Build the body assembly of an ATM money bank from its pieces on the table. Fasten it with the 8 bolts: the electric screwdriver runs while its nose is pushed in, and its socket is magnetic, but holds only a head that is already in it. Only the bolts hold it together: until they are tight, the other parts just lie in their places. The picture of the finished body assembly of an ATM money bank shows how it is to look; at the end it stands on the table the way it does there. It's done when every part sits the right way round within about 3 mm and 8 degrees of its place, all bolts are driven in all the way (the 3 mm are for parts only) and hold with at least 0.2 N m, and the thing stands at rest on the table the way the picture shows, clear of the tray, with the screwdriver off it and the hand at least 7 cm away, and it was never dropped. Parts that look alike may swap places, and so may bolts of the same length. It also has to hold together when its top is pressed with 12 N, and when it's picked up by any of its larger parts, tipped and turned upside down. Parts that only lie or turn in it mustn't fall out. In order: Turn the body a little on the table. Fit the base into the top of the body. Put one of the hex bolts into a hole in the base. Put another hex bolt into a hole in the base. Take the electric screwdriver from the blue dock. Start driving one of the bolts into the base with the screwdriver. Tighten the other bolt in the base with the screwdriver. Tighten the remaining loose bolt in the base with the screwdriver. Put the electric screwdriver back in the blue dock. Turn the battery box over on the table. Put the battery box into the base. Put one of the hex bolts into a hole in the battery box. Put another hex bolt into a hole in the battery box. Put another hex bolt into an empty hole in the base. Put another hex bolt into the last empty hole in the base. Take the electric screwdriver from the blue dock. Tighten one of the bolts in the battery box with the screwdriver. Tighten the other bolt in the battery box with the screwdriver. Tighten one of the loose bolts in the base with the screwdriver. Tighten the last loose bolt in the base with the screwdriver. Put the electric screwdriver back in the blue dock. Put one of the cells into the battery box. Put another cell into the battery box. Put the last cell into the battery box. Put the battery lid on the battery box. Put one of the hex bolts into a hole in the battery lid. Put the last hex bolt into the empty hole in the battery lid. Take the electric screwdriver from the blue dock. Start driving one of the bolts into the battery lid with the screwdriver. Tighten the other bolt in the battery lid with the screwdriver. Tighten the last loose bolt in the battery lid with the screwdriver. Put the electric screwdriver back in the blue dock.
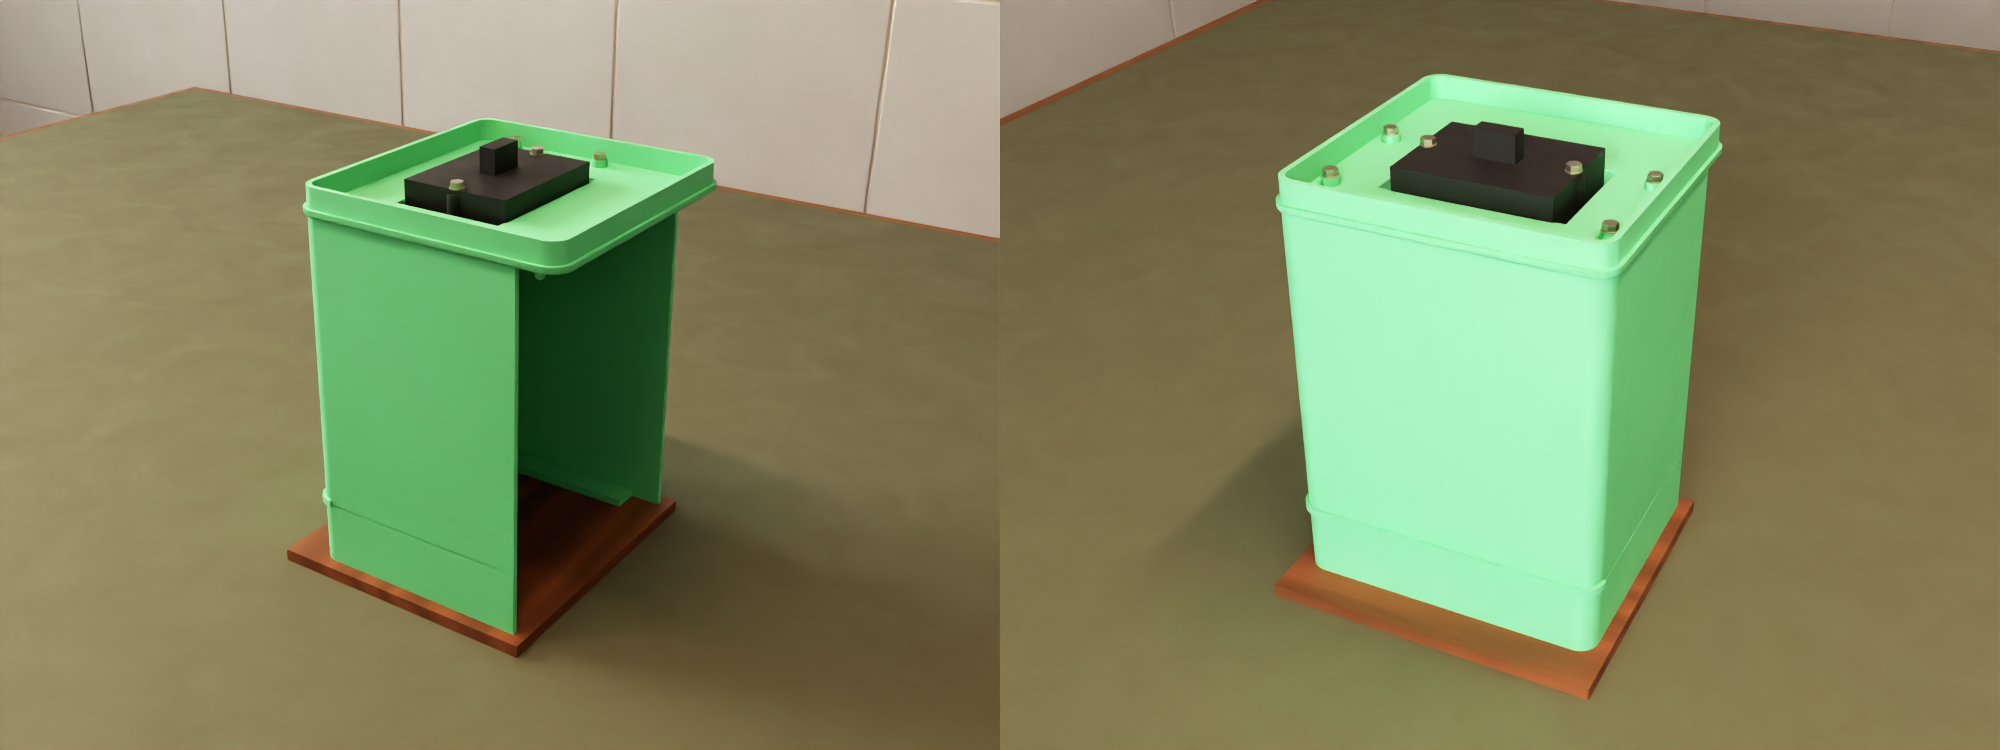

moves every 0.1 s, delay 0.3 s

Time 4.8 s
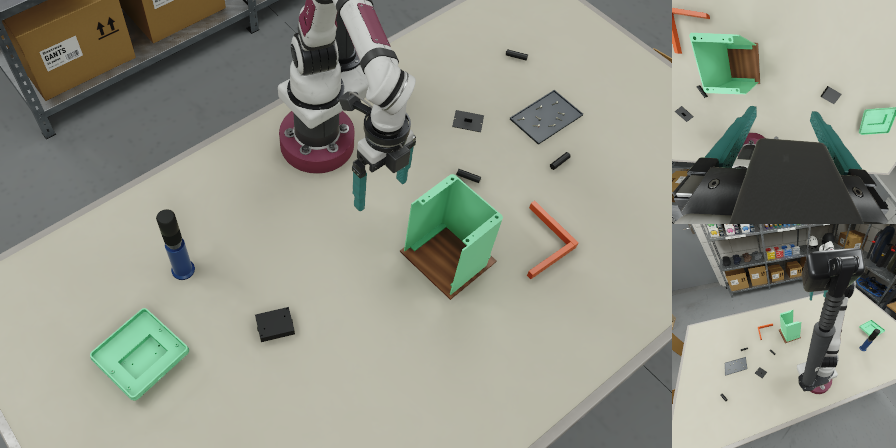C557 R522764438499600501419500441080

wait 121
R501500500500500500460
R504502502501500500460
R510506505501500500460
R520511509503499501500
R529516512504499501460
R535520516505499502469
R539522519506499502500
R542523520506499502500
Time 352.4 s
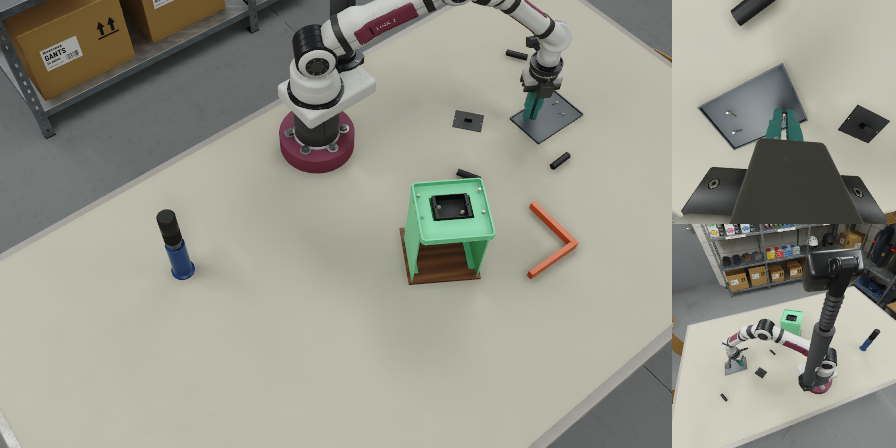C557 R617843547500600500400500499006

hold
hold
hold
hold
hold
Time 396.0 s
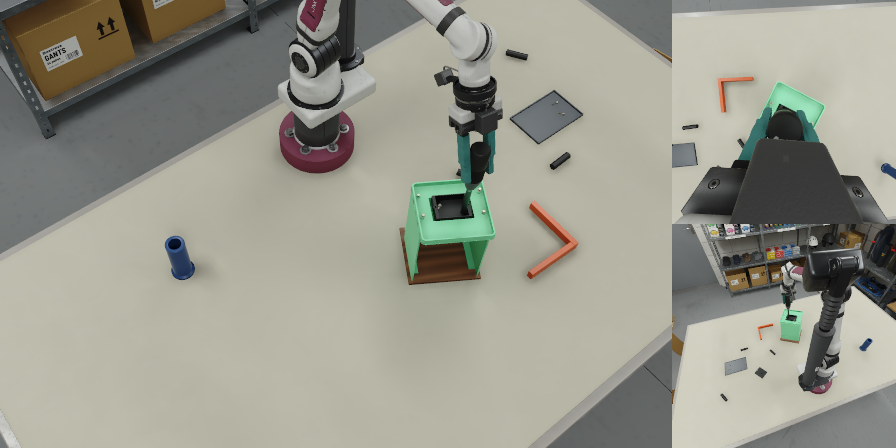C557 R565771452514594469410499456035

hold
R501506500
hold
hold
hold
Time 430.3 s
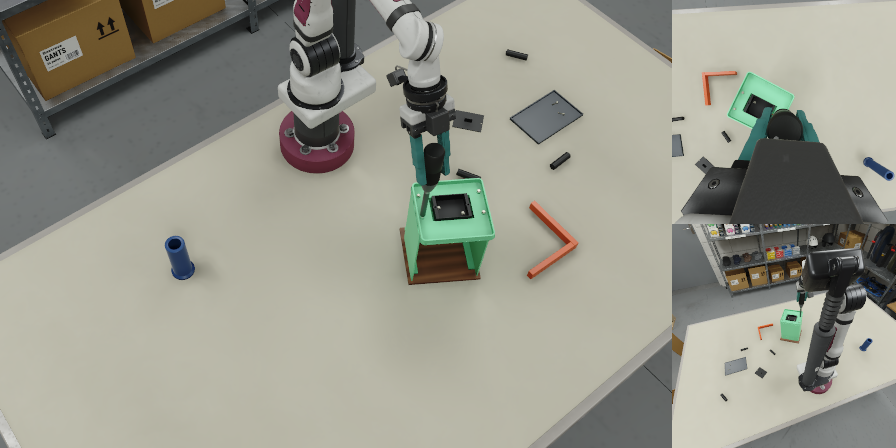C557 R545766448515594470410500455035

R500505500
R500505500
R500506500
hold
hold
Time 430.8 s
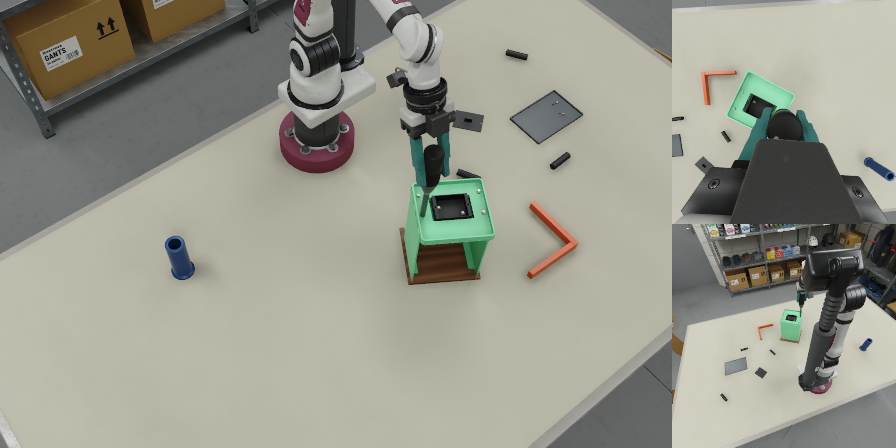C557 R545767448515594470410500455035

hold
R500506500
hold
R500507499
hold
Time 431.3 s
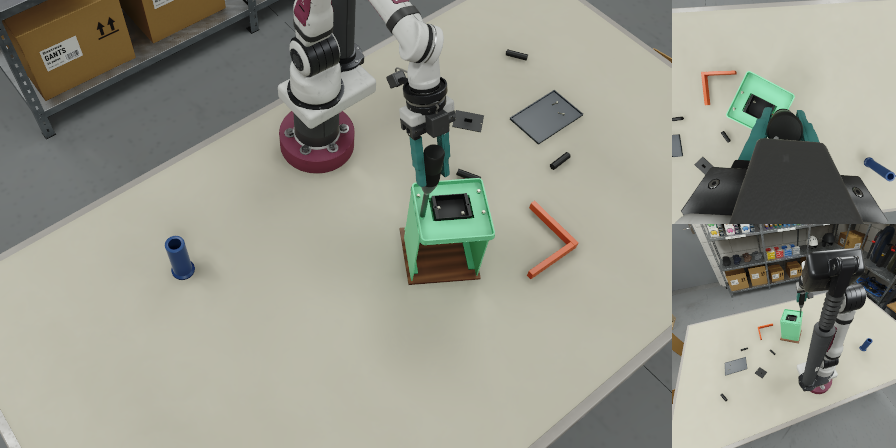C557 R545767448515594470411500455035

hold
R500506500
hold
hold
hold
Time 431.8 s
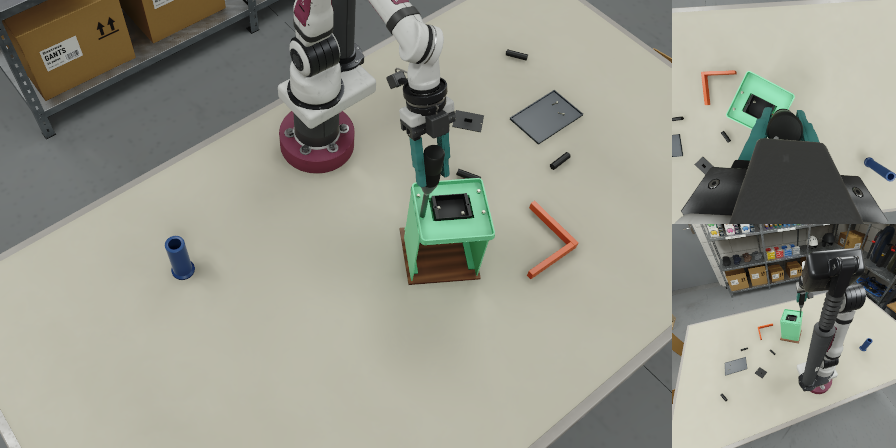C557 R545767448515594470410500455035

hold
hold
R500506500
hold
hold
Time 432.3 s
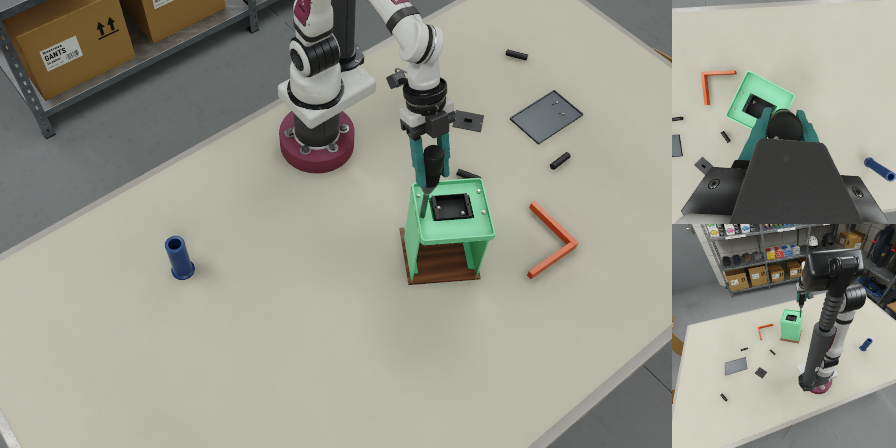C557 R545767448515594470410500455035

R500507499
hold
R500506499
hold
hold
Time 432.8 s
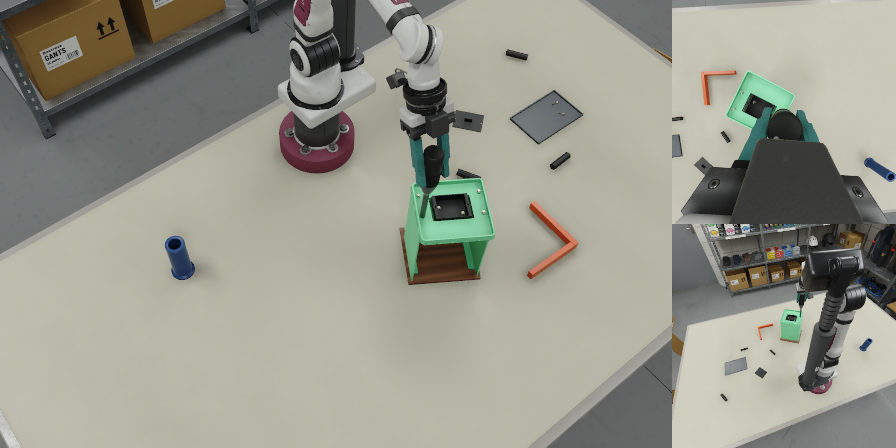C557 R545768448515594470410500455035

R500506500
hold
hold
hold
R500506499
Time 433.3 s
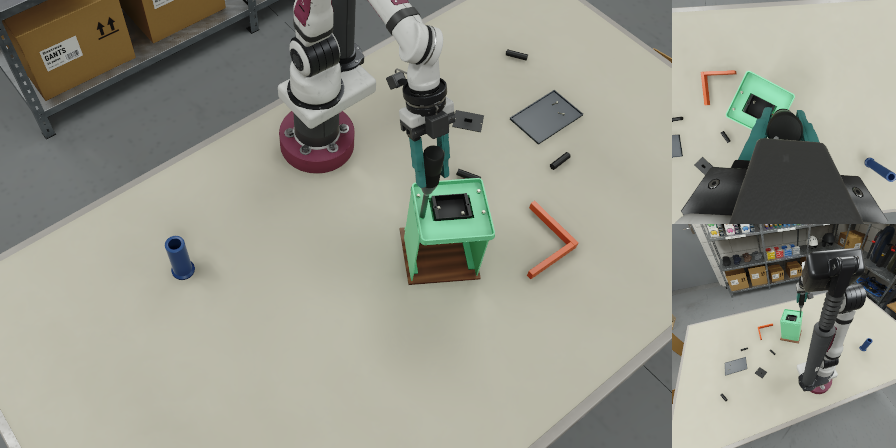C557 R545768448515594470410500455035

hold
R500507500
R500506500
hold
hold
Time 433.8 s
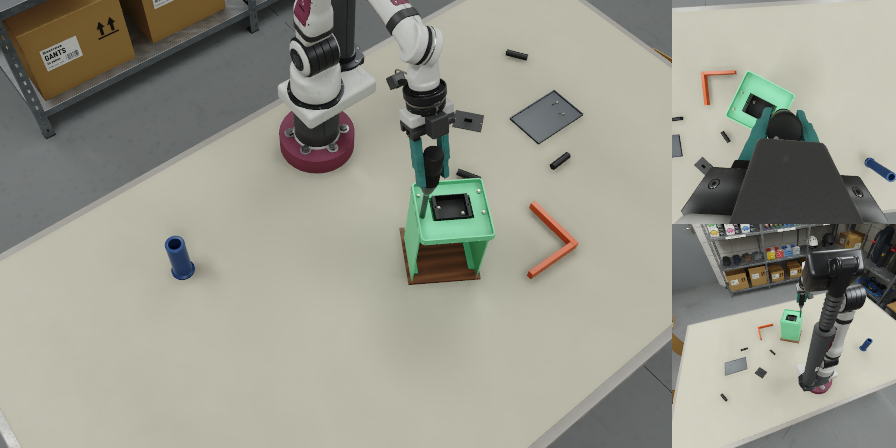C557 R545768448515594470410500455035

hold
R500506499
hold
R500507500
hold
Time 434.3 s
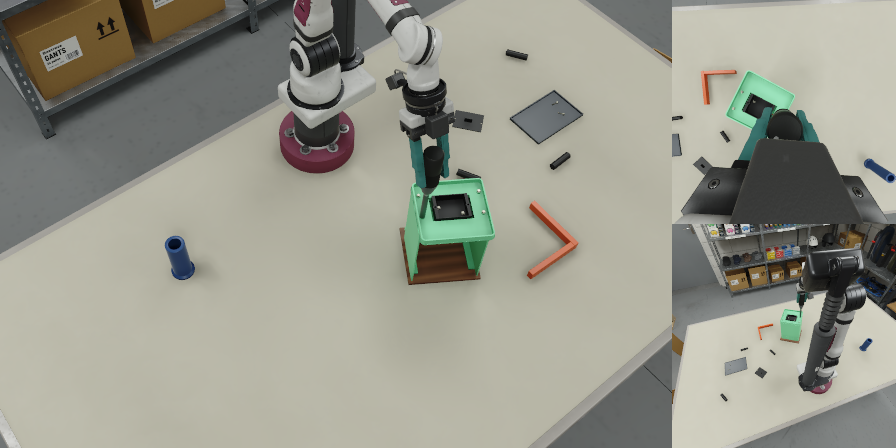C557 R545768448516594470411500455035

R500506500
hold
hold
hold
hold
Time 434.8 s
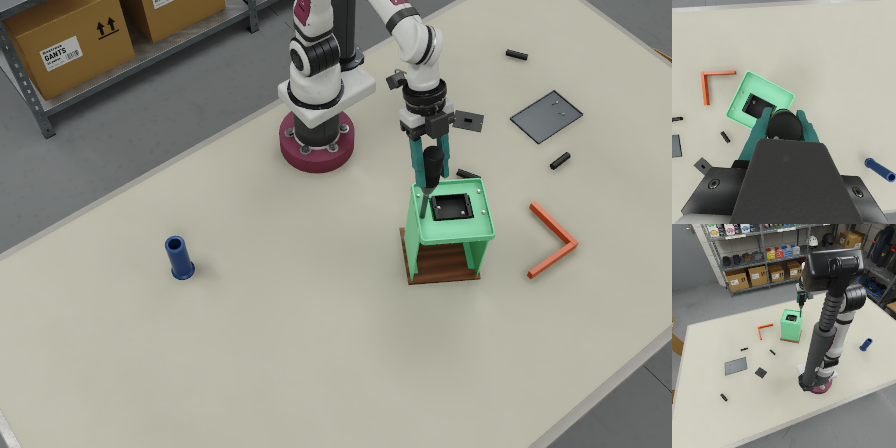C557 R545768448515594470411500455035

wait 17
R500504500
R500501500
R501500500
R502499500500500501500
R504500500500500503500
R506501500500500504500
R507502500499500505500
R507502500499500505500
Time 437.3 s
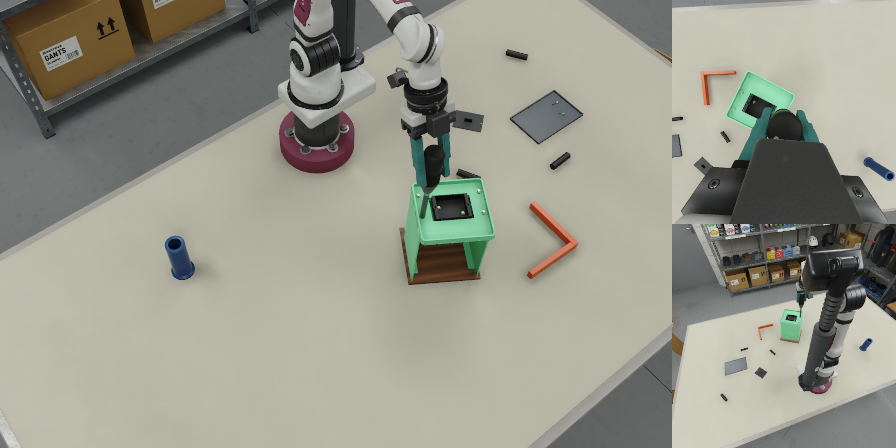C557 R546767448514594470411499455035

R508502500499500505500
R508503501499500505500
R509503501499500506500
R509502500499500506500
R509502500500500505500
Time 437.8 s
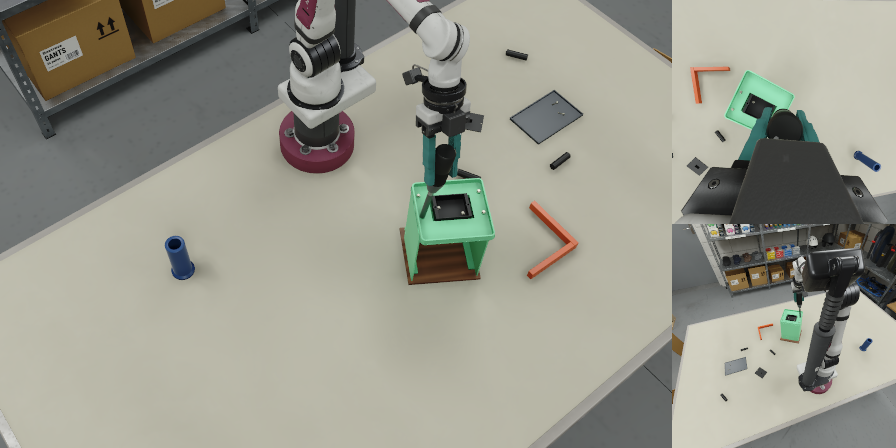C557 R549767448503595469411488456035

R508503500500499505500
R509503500499499505500
R509503500499500505500
R508503500499500505500
R508504501499500505500
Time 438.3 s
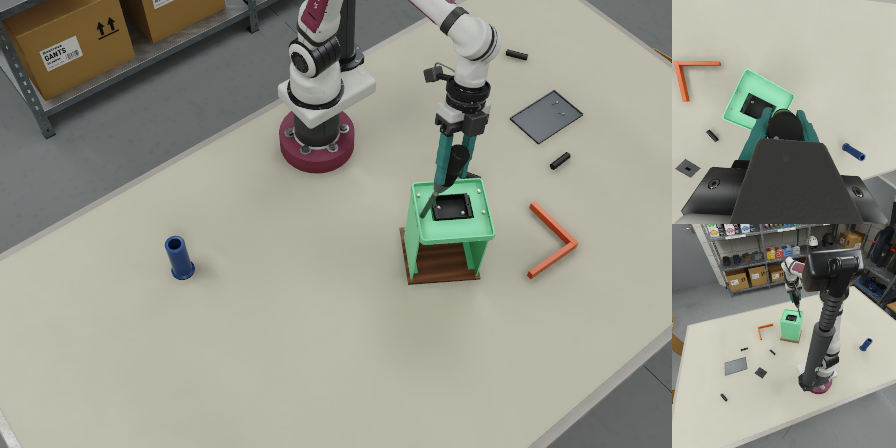C557 R553768448492594468413478456035

R508504501499499505500
R508504500499499504500
R507502500500500503500
R506501500500500501500
R505497500
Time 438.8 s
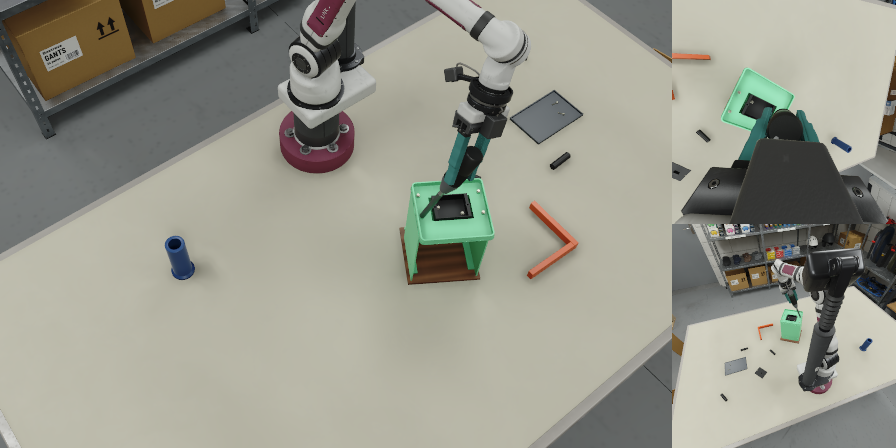C557 R557769449479592467417466456035

R505493500
R499485500500502499500
R491479500500504499500
R474479499500508498500
R456484498500512497500
